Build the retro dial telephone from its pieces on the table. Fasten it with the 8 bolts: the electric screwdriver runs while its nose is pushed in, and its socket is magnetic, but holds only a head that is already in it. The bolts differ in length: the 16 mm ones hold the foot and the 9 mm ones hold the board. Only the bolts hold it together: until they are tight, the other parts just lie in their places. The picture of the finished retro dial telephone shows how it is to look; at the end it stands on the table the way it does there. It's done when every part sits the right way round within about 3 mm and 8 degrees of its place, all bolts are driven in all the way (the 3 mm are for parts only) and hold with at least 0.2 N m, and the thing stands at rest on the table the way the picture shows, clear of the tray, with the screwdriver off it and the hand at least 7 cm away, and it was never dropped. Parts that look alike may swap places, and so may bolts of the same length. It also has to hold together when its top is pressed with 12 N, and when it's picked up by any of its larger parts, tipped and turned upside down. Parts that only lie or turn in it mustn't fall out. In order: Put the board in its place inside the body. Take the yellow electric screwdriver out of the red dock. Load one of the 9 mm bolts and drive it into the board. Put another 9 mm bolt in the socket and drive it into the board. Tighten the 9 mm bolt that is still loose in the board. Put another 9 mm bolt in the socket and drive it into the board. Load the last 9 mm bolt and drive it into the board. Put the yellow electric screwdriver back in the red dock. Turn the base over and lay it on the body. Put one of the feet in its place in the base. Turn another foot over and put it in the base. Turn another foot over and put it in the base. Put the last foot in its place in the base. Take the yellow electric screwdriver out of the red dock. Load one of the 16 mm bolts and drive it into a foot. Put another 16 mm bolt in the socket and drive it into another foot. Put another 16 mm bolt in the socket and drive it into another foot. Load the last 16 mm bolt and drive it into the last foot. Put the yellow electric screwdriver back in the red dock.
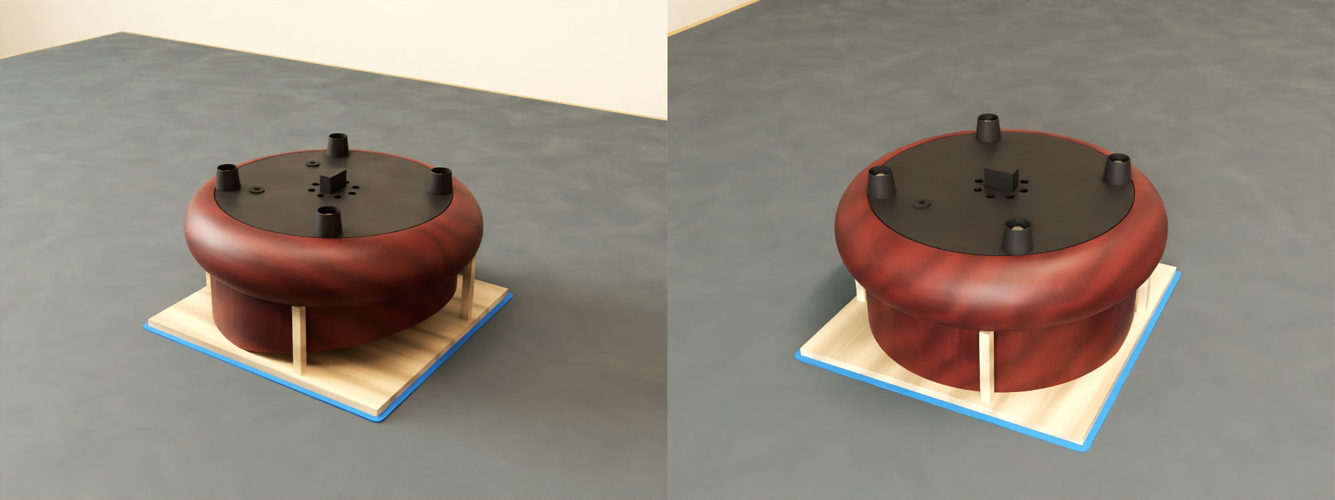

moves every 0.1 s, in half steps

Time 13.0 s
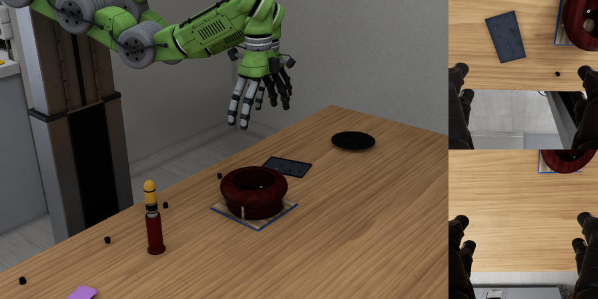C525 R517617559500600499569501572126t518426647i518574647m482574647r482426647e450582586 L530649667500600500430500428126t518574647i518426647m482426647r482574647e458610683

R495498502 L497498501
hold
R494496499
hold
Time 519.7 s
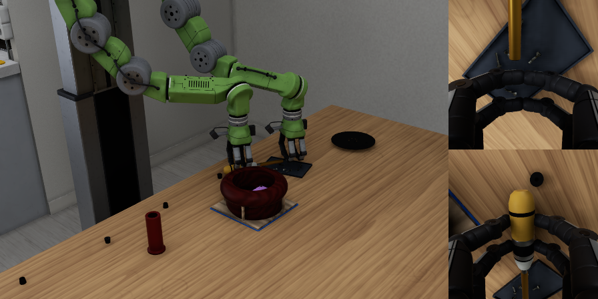C525 R506704660500600499473501596022t518480645i518518645m482519645r482481645e430624658 L549707674501600499473501596000t518505629i518495629m482494629r482506629e483628714

Ri499461478m499460476r499541474
Ri499461478m499460476r499541474 L497498501
Ri499461477m499460476r499541474
Ri499461477m499460476r499541474
Ri499461478m499460476r499541474
Ri499461478m499460476r499541474
Ri499461478m499460476r499541474
Ri499461478m499460476r499541474
Ri499461477m499460476r499541474
Ri499461477m499460476r499541474
Ri499461478m499460476r499541474
Ri499461478m499460476r499541474
Ri499461478m499460476r499541474
Ri499461478m499460476r499541474
Ri498461477m499460476r499541474
Ri498461477m499460476r499541474
Ri498461478m499460476r499541474
Ri498461478m499460476r499541474
Ri498461478m499460476r499541474
Ri498461477m499460476r499541474
Ri498461477m499460476r499541474
Ri498461478m499460476r499541474
Ri498461478m499460476r499541474
Ri498461478m499460476r499541474
Ri498461477m499460476r499541474
Ri498461477m499460476r499541474
Ri498461478m498460476r499541474
Ri498461478m498460476r499541474
Ri498461478m498460476r499541474
Ri498461477m498460476r499541474
Ri498461477m498460476r499541474
Ri498461478m498460476r499541474
Ri498461478m498460476r499541474
Ri498461478m498460476r499541474
Ri498461477m498460476r499541474
Ri498461477m498460476r498541474
Ri498461478m498460476r498541474
Ri498461478m498460476r498541474
Ri498461478m498460476r498541474
Ri498461477m498460476r498541474
Ri498461477m498460476r498541474
Ri498461478m498460476r498541474
Ri498461478m498460476r498541474
Ri498461478m498460476r498541474
Ri498461477m498460476r498541474
Ri498461477m498460476r498541474
Ri498461478m498460476r498541474
Ri498461478m498460476r498541474
Ri498461478m498460476r498541474
Ri498461477m498460476r498541474
Ri498461477m498460476r498541474
Ri498461478m498460476r498541474
Ri498461478m498460476r498541474
Ri498461478m498460476r498541474
R494498499i498461477m498460476r498541474 Lr500489493
R479498497i498461477m498460476r498541474 Lt500496498i500507496m500507496r500493496
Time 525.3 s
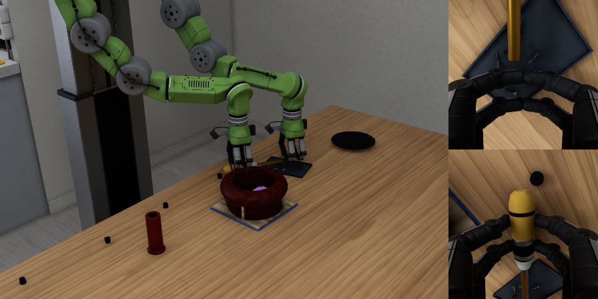C525 R506704660500600499473501596022t518480645i518518645m482519645r482481645e430624658 L549707675501600499473501596000t518505629i518495629m482494629r482506629e483628714

R461500494i498461478m498460476r498541474 Lt500501500i500500499m500500499r500499499
R442500492i498461478m498460476r498542474 L497496501t500508501i500492501m500492501r500507501
R436500491i498461478m498460476r498542474 L496492500t500505501i500495501m500496501r500504501
R442500492i498461477m498460476r498541474 L493484501t501508501i500491502m500492501r500509501
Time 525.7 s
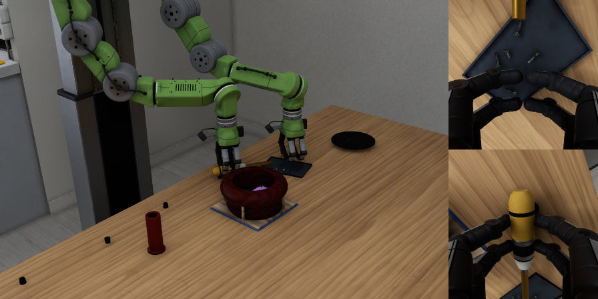C525 R495704658500600499473501596022t518480645i518518645m482519645r482481645e418629658 L549706675501600499473501596005t518511630i518490630m482490630r482510630e483628714

R457500494i498461477m498460476r498541474 L491478500t501502501i500496501m500497501r500503501
R477500497i498461478m498460476r498541474 L492474499t500507500i500492500m500492500r500508500
Ri498461478m498460476r498542474 L488474497t500502500i500498500m500498500r500502500
Ri498461478m498460476r498542474 L485476495t500507500i500493500m500493500r500507500
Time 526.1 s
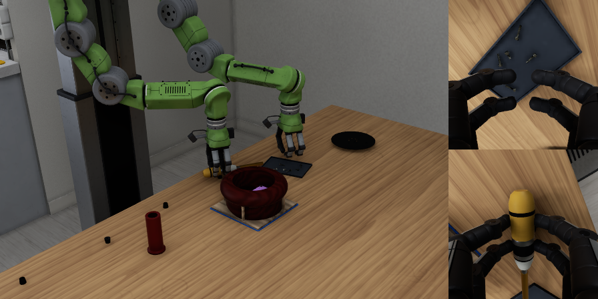C525 R489704657500600499473501596022t518480645i518518645m482519645r482481645e413631658 L547701674501600499473501596017t518517631i518484630m482484631r482516631e481628715

Ri498461477m498460476r498541474 L481480494t500501500i500498500m500498500r500502500
R496496500i498461477m498460476r498541474 L480480496t500507500i500493500m500493500r500507500
R496496500i498461478m498460476r498541474 L477478497t500501500i500498500m500498500r500502500
Ri498461478m498460476r498542474 L479478493t500507500i500493500m500493500r500506500
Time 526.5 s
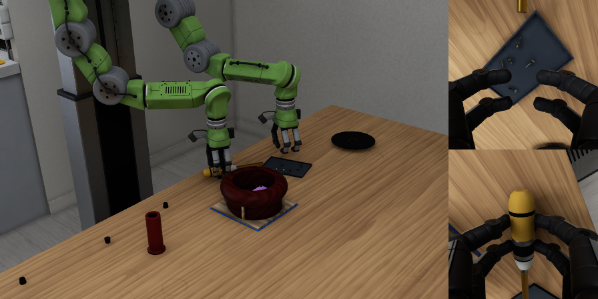C525 R489704657500600499473501596022t518480645i518518645m482519645r482481645e413631658 L544697674501600499473501596026t518521631i518479631m482480631r482521631e477628716

Ri498461478m498460476r498542474 L481480494t500501500i500498500m500498500r500501500
Ri498461477m498460476r498542474 L483480494t500506500i500494500m500493500r500507500
Ri498461477m498460476r498541474 L481482494t500501500i500499500m500499500r500502500
Ri498461478m498460476r498541474 L479480493t500506500i500494500m500494500r500507500
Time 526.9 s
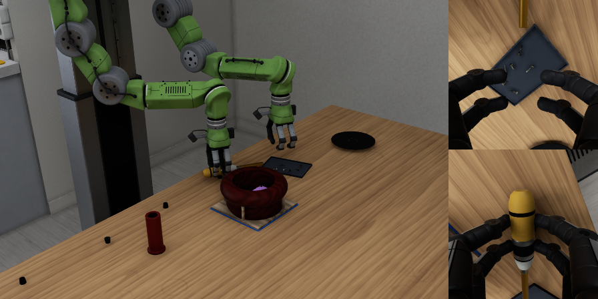C525 R489704657500600499473501596022t518480645i518518645m482519645r482481645e413631658 L539693672501600499473501596036t519526631i518474631m482474631r482526631e475628717

Ri498461478m498460476r498542474 L478478495t500501500i500499500m500499500r500501500
Ri498461478m498460476r498542474 L480480496t500506501i500493501m500493501r500506501
Ri498461478m498460476r498542474 L482480496t500508506i500489508m500490508r500510508
Ri498461478m498460476r498541474 L484482497t500513513i500488514m500488514r500511514
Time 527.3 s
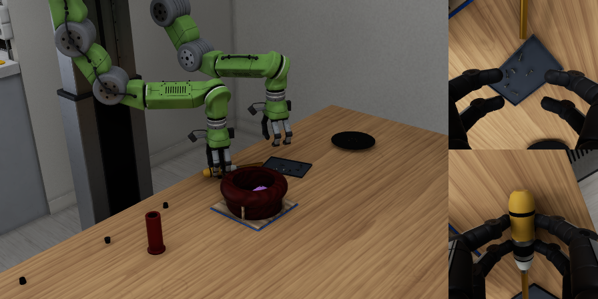C525 R489704657500600499473501596022t518480645i518518645m482519645r482481645e413631658 L535688671501600499473501596048t519532633i518468633m482468633r482532633e473628718

Ri498461478m498460476r498541474 L484484497t500518514i500486513m500486513r500514513
Ri498461478m498460476r498542474 L488490497t500519509i500482508m500482508r500518508
Ri498461478m498460476r498542474 L495494498t500519503i500481503m500481503r500520503
Ri498461478m498460476r498542474 Lt500517500i500480501m500480501r500520501
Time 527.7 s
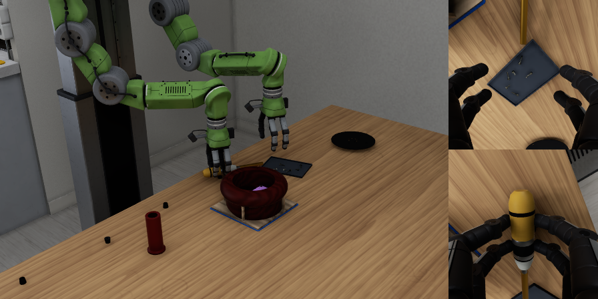C525 R489704657500600499473501596022t518480645i518518645m482519645r482481645e413631658 L533686670501600499473501596092t519554647i518447646m482447647r482553647e472627718

Ri498461478m498460476r498542474 Lt500518500i500481500m500481500r500519500
Ri498461478m498460476r498542474 Lt500514500i500485500m500485500r500515500
Ri498461478m498460476r498542474 Lt500509500i500492500
Ri498461478m498460476r498542474 Lr500503500
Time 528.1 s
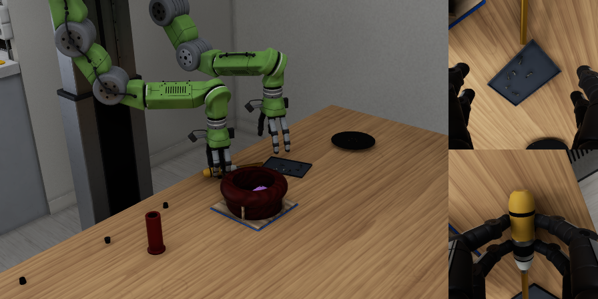C525 R489704657500600499473501596022t518480645i518518645m482519645r482481645e413631658 L533686670501600499473501596126t519574647i518426646m482426647r482574647e472627718

Ri498461478m498460476r498542474
Ri498461478m498460476r498542474 Lt500499500
Ri498461478m498460476r498542474
Ri498461478m498460476r498542474
Ri498461478m498460476r498542474 L497496501
R497496501i498461478m498460476r498542474e500510500 Le503512497
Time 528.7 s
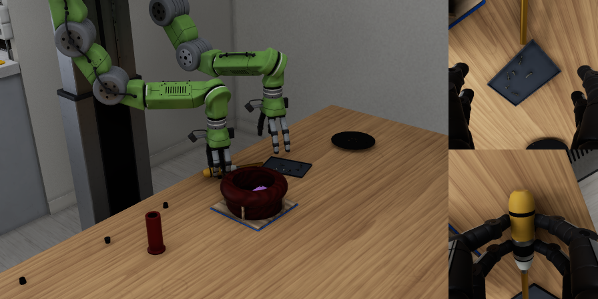C525 R489704657500600499473501596022t518480645i518518645m482519645r482481645e413631658 L533686670501600499473501596126t519574647i518426647m482426647r482574647e472627718

Ri498461478m498460476r498542474e498520499 Le503520497
Ri498461478m498460476r498542474e498528499 Le504524495
Ri498461478m498460476r498542474e500530500 Le506524496
Ri498461478m498460476r498542474e500532500 Le506526496
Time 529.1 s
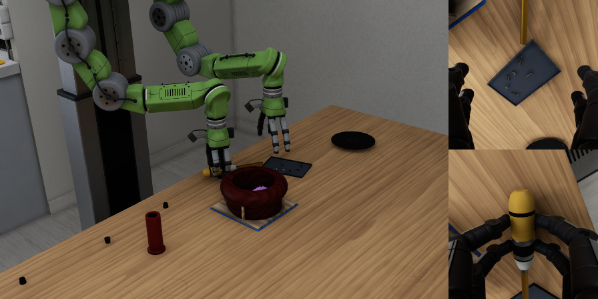C525 R489704657500600499473501596022t518480645i518518645m482519645r482481645e412636658 L533686670501600499473501596126t519574647i518426647m482426647r482574647e472633718

Ri498461478m498460476r498542474e503530499 L498498499e506524496
R498498499i498461478m498460476r498542474e503524499
Ri498461478m498460476r498542474
Ri498461478m498460476r498542474e503510499 L497500501
